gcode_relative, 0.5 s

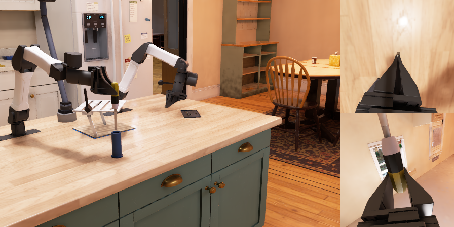R 621 -141 259, 80 59 -10, -59 81 -1, 28. L 375 399 71, -1 -34 -94, -97 22 -7, 1. Camera 1772 -1031 548, -67 70 -25, 72 69 0

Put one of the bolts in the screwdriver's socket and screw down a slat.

T1 G91 G1 X-70.2 Y67.0 Z40.9 A0.5 B-0.9 C9.8 S17.5
T2 G91 G1 X-41.8 Y-84.8 Z16.4 A-16.5 B2.9 C2.7 S0.0
